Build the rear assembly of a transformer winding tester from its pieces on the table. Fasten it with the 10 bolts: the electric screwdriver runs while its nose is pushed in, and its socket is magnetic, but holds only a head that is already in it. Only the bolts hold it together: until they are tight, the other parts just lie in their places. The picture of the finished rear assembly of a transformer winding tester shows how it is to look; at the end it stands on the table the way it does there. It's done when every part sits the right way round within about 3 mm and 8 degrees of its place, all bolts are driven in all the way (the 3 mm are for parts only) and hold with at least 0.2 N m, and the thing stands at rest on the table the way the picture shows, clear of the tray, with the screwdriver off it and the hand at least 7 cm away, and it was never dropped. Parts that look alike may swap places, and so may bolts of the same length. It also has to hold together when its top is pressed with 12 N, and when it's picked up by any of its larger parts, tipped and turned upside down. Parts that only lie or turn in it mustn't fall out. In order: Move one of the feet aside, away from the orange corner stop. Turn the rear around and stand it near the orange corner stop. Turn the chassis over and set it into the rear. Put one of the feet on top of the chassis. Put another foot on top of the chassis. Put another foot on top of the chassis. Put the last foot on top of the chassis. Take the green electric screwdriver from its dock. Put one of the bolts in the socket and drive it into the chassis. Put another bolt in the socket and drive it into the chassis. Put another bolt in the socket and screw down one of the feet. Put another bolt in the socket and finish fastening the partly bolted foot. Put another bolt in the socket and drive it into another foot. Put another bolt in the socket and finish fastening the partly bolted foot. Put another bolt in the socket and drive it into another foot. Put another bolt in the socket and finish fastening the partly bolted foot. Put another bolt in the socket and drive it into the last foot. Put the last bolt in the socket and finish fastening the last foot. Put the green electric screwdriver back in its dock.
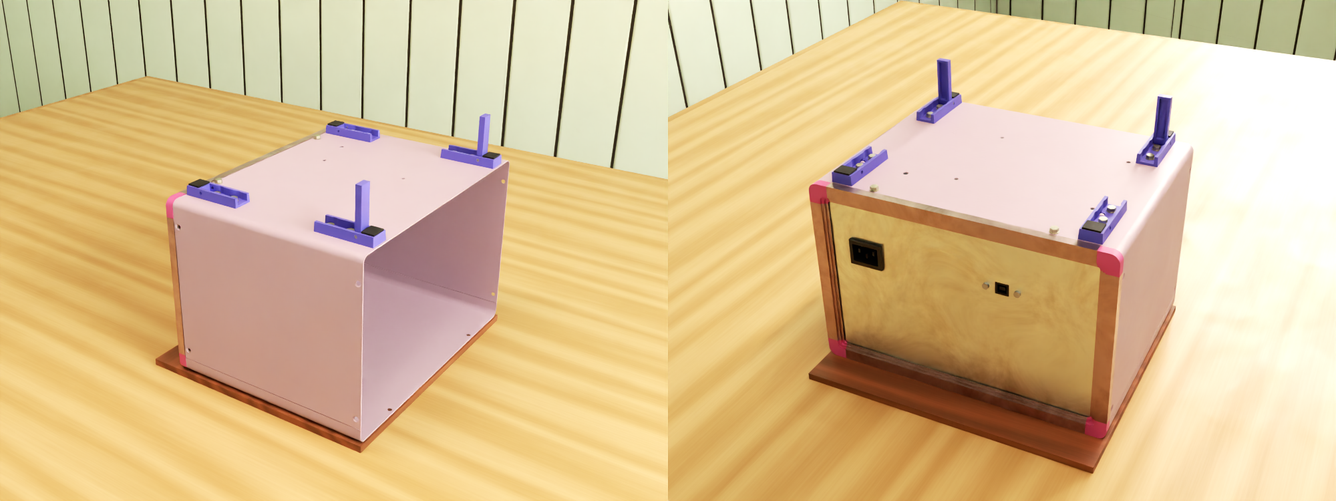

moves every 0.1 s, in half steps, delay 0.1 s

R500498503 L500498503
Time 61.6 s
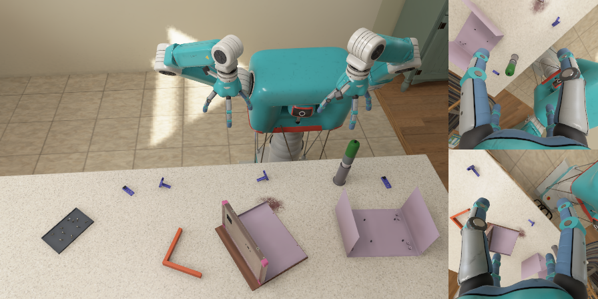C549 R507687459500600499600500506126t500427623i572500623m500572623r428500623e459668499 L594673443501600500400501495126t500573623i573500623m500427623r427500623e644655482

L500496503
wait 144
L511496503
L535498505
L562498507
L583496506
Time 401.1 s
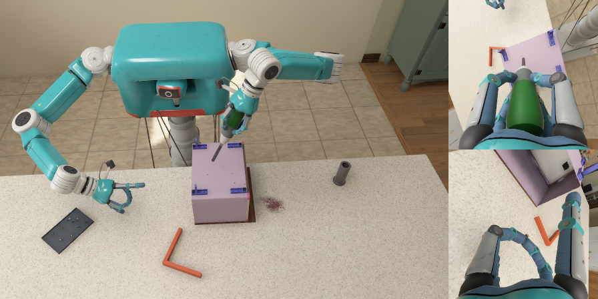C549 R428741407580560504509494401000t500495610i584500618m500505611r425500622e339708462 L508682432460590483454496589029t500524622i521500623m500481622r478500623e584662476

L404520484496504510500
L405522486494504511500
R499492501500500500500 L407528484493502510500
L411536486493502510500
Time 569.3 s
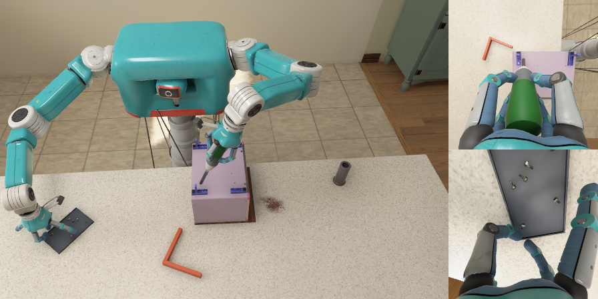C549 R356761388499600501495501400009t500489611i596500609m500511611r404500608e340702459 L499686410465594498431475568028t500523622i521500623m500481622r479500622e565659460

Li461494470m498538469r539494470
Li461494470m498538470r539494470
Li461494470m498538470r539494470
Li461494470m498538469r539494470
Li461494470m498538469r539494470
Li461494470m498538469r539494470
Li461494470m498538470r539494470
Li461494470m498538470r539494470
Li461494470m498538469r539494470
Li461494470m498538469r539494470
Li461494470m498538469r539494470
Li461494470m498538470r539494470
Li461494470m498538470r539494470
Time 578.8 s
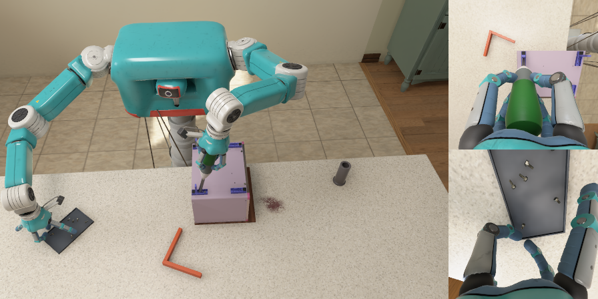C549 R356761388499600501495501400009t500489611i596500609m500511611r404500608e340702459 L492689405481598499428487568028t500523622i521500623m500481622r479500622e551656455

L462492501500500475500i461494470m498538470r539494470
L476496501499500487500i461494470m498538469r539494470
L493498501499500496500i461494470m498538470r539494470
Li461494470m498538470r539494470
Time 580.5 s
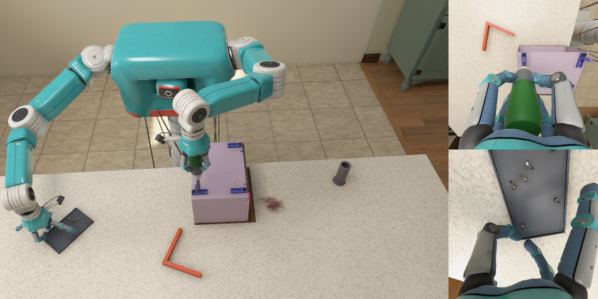C549 R356761389499600500495500400009t500489611i596500609m500511611r404500608e340702459 L485690404499600499427500568028t500523622i521500623m500481622r479500622e537653452

Li461494470m498537472r539494471
Li461494470m498537472r539494471
Li461494470m498537472r539494472
Li461494470m498537472r538494472
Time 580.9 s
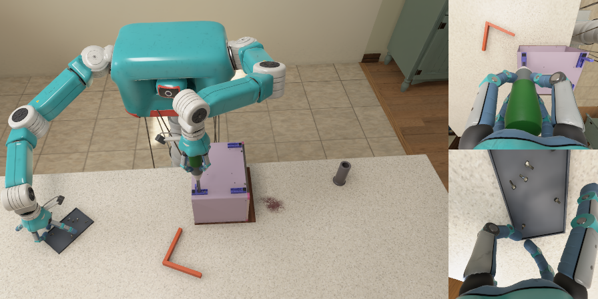C549 R356761389499600501495500400009t500489611i596500609m500511611r404500608e340702459 L485690404499600499427500568028t500523622i521500623m500481622r479500622e537653452

Li461494470m498537472r539494472
Li461494470m498537472r539494471
Li461494470m498537472r539494471
Li461494470m498537472r539494472
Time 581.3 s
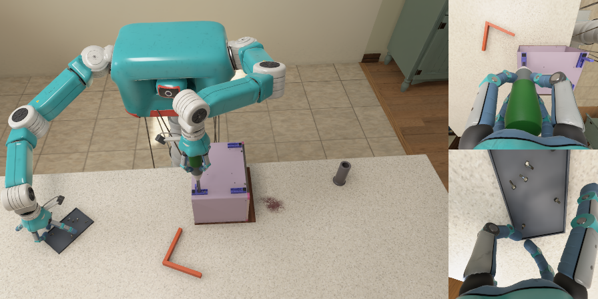C549 R356761389499600501495500400009t500489611i596500609m500511611r404500608e340702459 L485690404499600499427500568028t500523622i521500623m500481622r479500622e537653452

L500508503i461494470m498537472r539494472
Li461494470m498537472r539494472
Li461494470m498536472r539494471
L500506500i461494470m498536472r539494471
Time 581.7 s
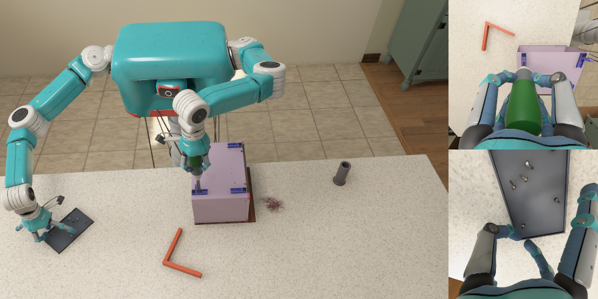C549 R356761389499600500495500400009t500489611i596500609m500511611r404500608e340702459 L485690405499600499427500568028t500523622i521500623m500481622r479500622e537653452

Li461494470m498537472r539494472
Li461494470m498537472r539494472
Li461494470m498537472r539494472
L500508503i461494470m498537472r539494472
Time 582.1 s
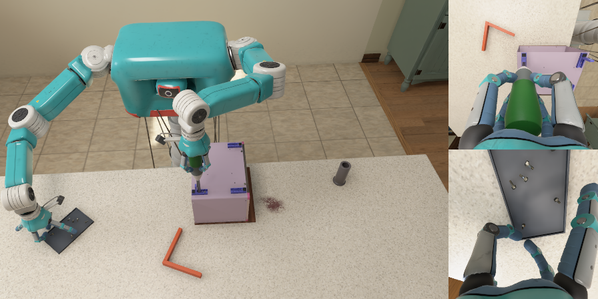C549 R356761389499600501495500400009t500489611i596500609m500511611r404500608e340702459 L485690404499600499427500568028t500523622i521500623m500481622r479500622e537653452

Li461494470m498537472r539494472
Li461494470m498536472r539494471
Li461494470m498536472r539494471
Li461494470m498537472r539494472
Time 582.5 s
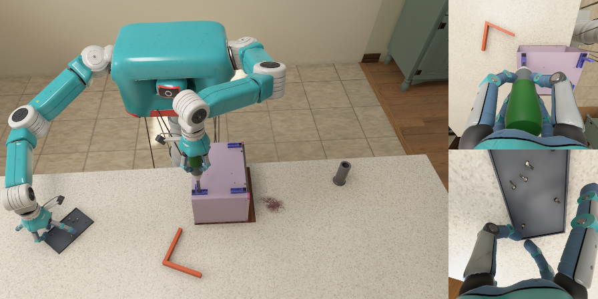C549 R356761389499600501495500400009t500489611i596500609m500511611r404500608e340702459 L485691405499600499427500568028t500523622i521500623m500481622r479500622e537653452

Li461494470m498537472r539494472
Li461494470m498537472r539494472
Li461494470m498537472r539494471
Li461494470m498536473r538494472
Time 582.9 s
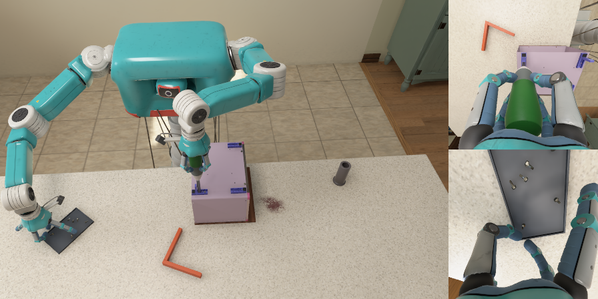C549 R356761389499600501495500400009t500489611i596500609m500511611r404500608e340702459 L485691405499600499426500568028t500523622i521500623m500481622r479500622e537653452

Li461494470m498536472r538494472
Li461494470m498537472r538494472e502528490
L500504500i461494470m498537472r539494472
L501500499i461494470m498536472r539494472
